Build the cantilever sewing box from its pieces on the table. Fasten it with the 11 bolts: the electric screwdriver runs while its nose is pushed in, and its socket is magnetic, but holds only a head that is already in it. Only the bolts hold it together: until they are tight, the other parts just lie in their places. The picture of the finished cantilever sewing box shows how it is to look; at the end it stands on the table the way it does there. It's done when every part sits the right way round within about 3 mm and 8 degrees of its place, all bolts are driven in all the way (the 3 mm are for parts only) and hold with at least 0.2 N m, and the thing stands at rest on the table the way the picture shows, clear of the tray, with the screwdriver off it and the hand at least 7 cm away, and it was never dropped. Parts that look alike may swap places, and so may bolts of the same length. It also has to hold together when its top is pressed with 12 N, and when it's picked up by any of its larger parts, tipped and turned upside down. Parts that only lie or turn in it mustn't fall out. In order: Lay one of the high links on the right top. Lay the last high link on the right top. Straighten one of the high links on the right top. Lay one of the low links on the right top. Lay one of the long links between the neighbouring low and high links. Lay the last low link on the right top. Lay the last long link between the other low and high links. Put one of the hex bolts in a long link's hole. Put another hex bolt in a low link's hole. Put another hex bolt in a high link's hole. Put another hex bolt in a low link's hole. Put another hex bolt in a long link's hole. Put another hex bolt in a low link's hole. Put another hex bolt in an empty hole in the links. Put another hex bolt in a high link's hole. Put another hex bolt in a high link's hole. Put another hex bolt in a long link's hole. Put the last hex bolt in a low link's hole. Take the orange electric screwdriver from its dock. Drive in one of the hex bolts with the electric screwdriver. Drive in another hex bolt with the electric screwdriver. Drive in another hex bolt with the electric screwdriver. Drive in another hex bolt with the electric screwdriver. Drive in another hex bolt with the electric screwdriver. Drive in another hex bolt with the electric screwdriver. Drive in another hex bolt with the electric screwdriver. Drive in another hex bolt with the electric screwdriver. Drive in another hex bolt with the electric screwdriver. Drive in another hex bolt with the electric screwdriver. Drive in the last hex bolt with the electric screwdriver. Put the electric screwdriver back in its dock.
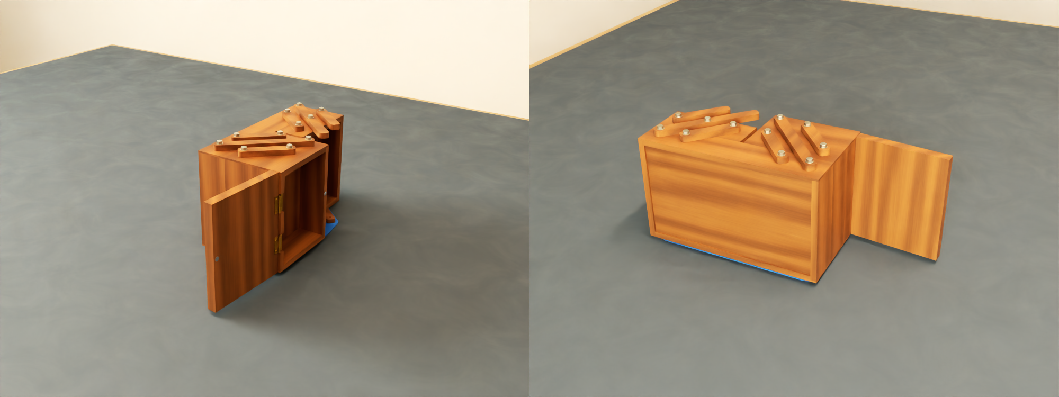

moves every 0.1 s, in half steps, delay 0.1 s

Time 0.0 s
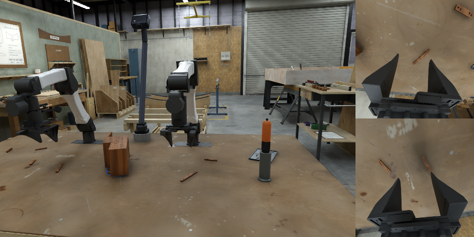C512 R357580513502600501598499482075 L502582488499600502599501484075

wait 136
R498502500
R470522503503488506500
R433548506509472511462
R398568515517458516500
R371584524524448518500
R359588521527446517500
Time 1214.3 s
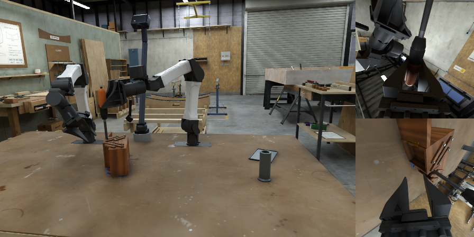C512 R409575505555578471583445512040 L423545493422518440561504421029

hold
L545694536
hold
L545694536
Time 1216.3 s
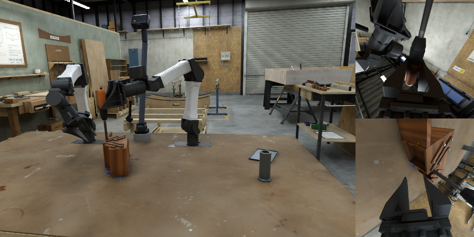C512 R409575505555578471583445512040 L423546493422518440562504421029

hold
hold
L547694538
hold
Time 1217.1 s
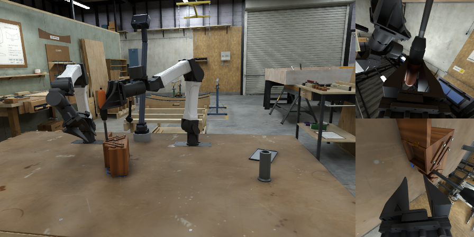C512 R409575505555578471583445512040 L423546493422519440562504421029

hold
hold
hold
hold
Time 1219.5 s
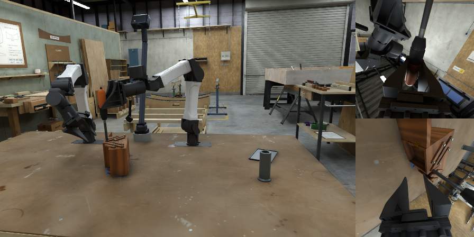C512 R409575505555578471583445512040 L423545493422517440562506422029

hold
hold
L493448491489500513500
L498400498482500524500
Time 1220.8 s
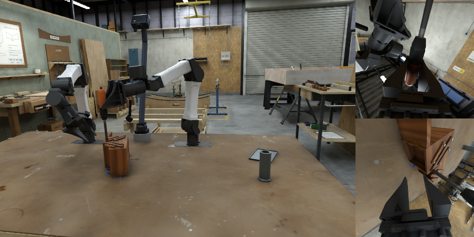C512 R409575505555578471583445512040 L423544493422516440562507422029

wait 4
L500424500
L500404502482500524500
L501376506479500530500
L505364507473500532500
L507358507469500531500
L509356507471500531500
L509356509473500534500
L505380507477500528500
L500416502484500521500
L494444495487500515500
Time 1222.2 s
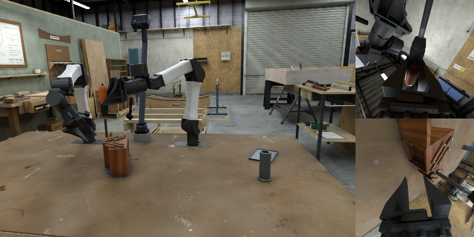C512 R409575505555578471583445512040 L424539494421512439561506421029

L491458493491500511500
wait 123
R498490500496498500500 L495454493
R462484515486490517500 L504432496489498513500
R425472529473480536500 L518408496487496513500
R392450542455470554500 L537394493487492513500
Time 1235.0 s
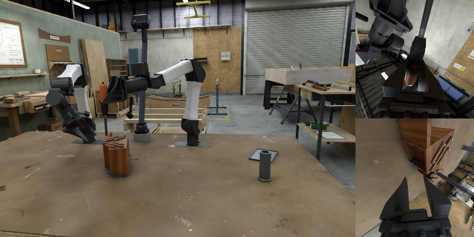C512 R408575506554579470584448515040 L424540494422513439562506422029

R369424552440466567500 L559380487483488512500
R370408560435464570500 L595386477483480512500
R384404561440466567500 L628402468483472512500
R403404553448474557500 L652420460483464510500
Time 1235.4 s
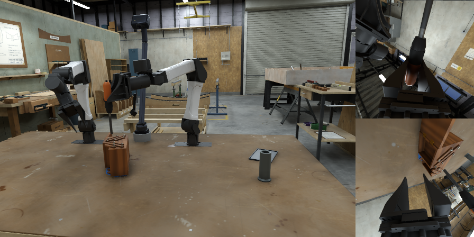C512 R393561512539578452590478538040 L433535491426515435567506426029

R418410543458484546500 L667442457485458507500
R435430530469492535500 L674466460488454503500
R452450522480498524500 L674480462492452499500
R467466513 L672482462490452499500
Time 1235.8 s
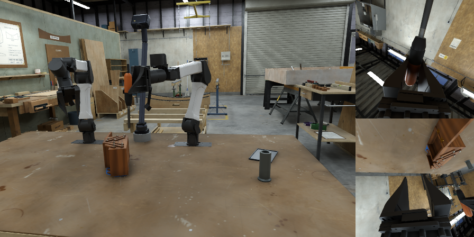C512 R385550516530574439589501545040 L456531485441511420581505441029

L672480464490450501500
L674474464486450501500
L672472464484448501500
L668462463482448500500
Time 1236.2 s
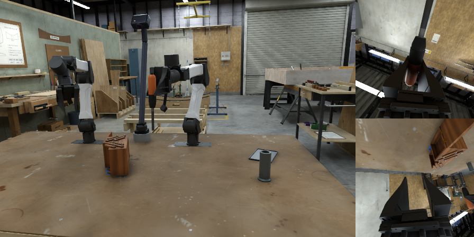C512 R383549517528574439589504545040 L481533479462513408593504463029

L662452461478448500500
L661440455476448500500
L663432449474448500500
L666428445474448498500
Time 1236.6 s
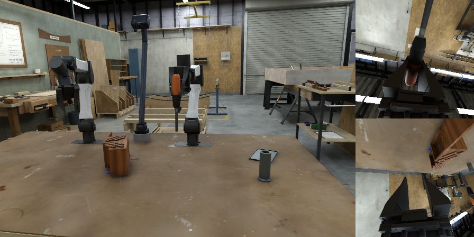C512 R383549517528574439589504545040 L507533473490512401599503490029

L668426441472450497500
L666424443472452495500
L667416449471454493500
L669410451469456491500
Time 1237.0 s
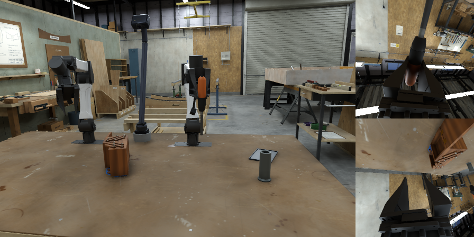C512 R383549517528574439589504545040 L530535466514515402599502514029

L671408452467458489500
L671412450469460489500
L671418450469462487500
L669424449471464487500
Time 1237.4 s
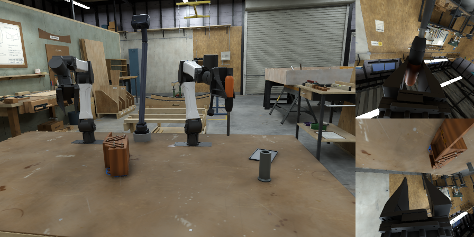C512 R383549517527574439589504545040 L554535461534514407594501534029

L663430451471468485500
L645438455471472483500
L622446459471478483500
L589472470477484486500
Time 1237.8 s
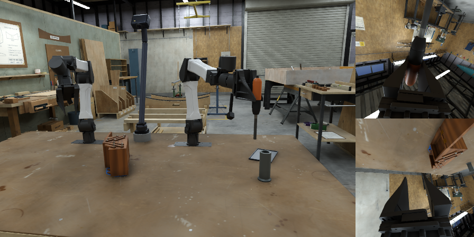C512 R383549517527574439589504545040 L572539457545513412589501546029

L560492479483490488500
L537490487485494489500
L523486492
L514482495485498489500
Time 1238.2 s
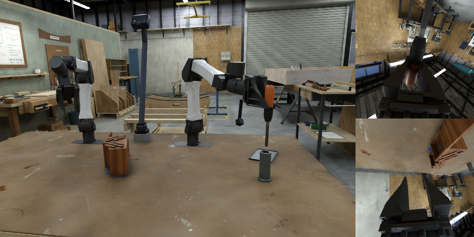C512 R383549517527574439589504545040 L578544455549514414587501549029

L512482497487498489500
hold
hold
hold
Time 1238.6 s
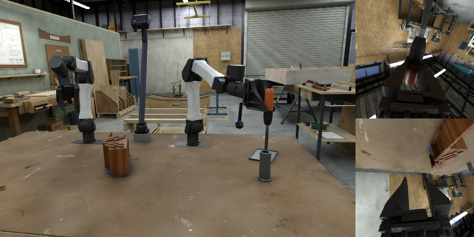C512 R383549517527574439589504545040 L578546455549515414587501549029

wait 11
L513464493
L513468487487498491500
L512474481489500493500
L512486477490500495500
L514494477492500495500
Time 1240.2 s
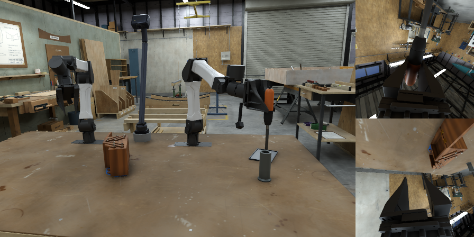C512 R383549517527574439589504545040 L578547455549515414587501549029

L514492477492500495500
L512486479
L512476481483500490500
L512470483475500486500
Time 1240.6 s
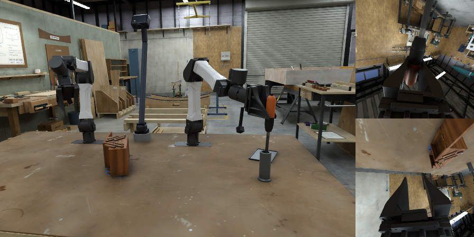C512 R383549517527574439589504545040 L579553454548520415587501549029

L509474485469500485500
L507486489469498483500
L503500490471498485500
L499506490471498485500
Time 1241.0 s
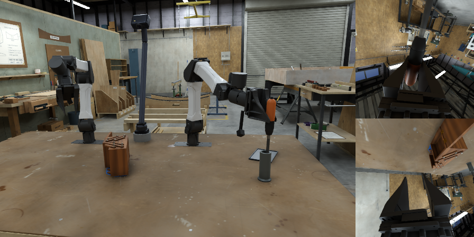C512 R383549517527574439589504545040 L579557454548517414587501549029

L499510492
L499514494475498488500
L499516494
L499510494481500490500
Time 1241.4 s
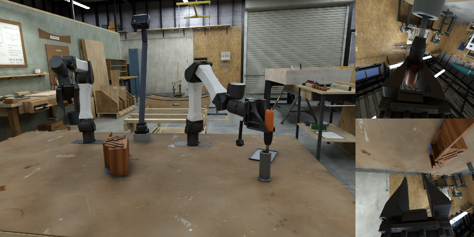C512 R383549517527574439589504545040 L578568455549515414587501549029

L499498492
L501484490481500490500
L501474488
L503472488483498490500
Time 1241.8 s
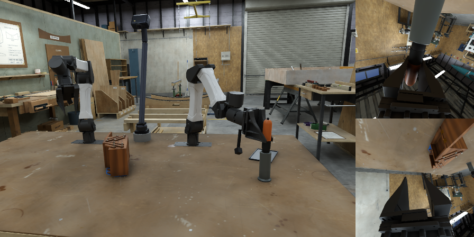C512 R383549517527574439589504545040 L577573456548515414587501549029

hold
L503472488
hold
hold
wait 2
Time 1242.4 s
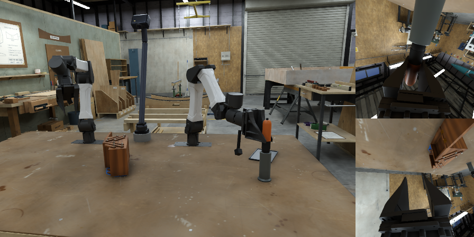C512 R383549517527574439589505545040 L577574456549514414587501549029

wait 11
L503476490488500495500
L503488494494500497500
L502496498498500500523
hold
hold
L500498498
hold
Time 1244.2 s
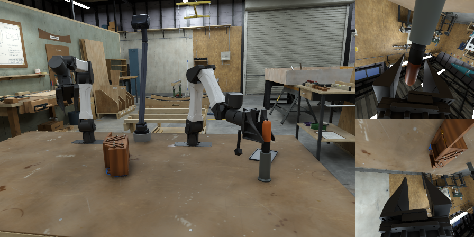C512 R383549517527574438589505545040 L577574456549514414587501549052

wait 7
L500496500
L495492508498500498500
L486484521496498498500
L474492542500498500500
L464502565506498503500
L457496576
L453490578504498504500
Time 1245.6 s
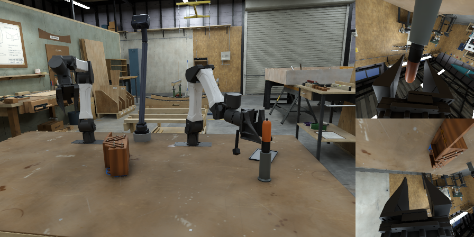C512 R383549517527574438589505545040 L574574462549515414587501550052

L457488570502498504500
L467486557500498502500
L476490540
hold
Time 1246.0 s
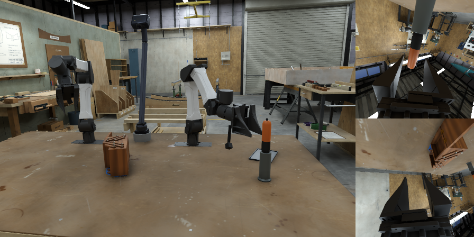C512 R383549517527574438589505545040 L569570469549513414587501550052

hold
hold
hold
hold
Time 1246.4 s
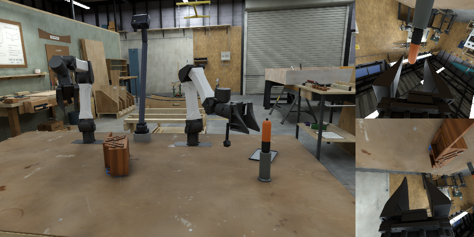C512 R383549517527574438589505545040 L569569471549513414587501550052

hold
hold
hold
hold
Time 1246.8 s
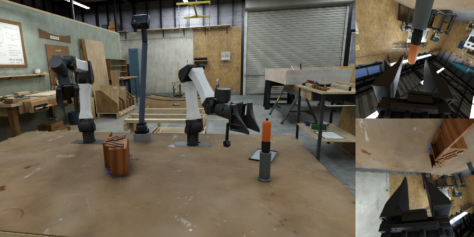C512 R383549517527574438589505545040 L569569471549513414587501550052

hold
hold
hold
hold
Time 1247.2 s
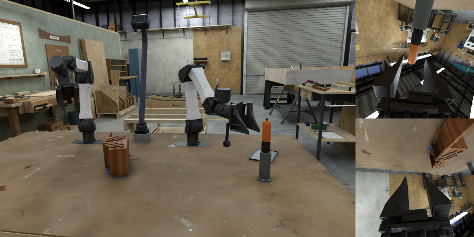C512 R383549517527574438589505545040 L569569471549513414587501550052

done
